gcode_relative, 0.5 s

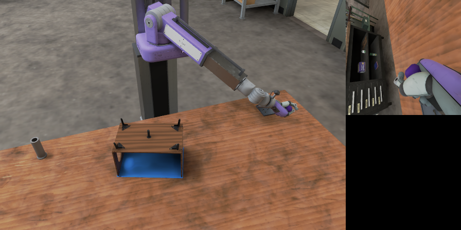R 609 563 87, -20 98 -6, 69 10 -72, 0, tips 36 65 102, 19 31 74, 5 29 74, -8 26 69, -20 27 69. Base. Camera 1567 -364 1031, -74 20 -64, 29 96 -3

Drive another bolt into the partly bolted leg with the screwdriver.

G91 G1 X1.0 Y-0.1 Z-1.2 A-0.3 B0.3 C0.0 S0.0
